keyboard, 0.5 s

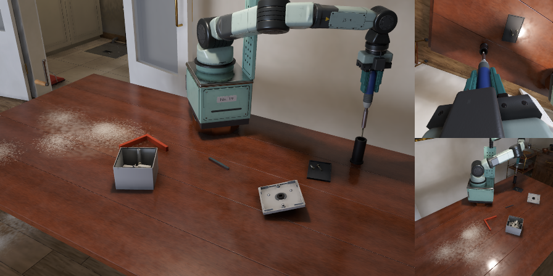R 538 536 1297, 4 100 0, -100 4 -7, 29. Camera 820, 0 49 87, 100 -1 0

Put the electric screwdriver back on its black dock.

> d3 f46 j1 x29
